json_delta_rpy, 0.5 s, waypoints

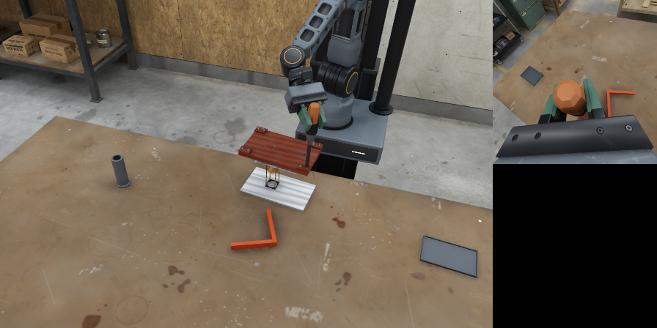R 464 -4 342, 71 51 -49, 59 -81 0, 29. Base. Camera 1387 123 979, -72 -24 -65, -32 95 0

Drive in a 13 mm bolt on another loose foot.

{"arm": {"position": {"x": -0.8, "y": -0.1, "z": 9.3}, "rotation": {"roll": 0.1, "pitch": -0.1, "yaw": 0.1}, "grip": 0.00}, "base": {"forward": 1.0, "left": 0.0, "turn_left": 0.0}}
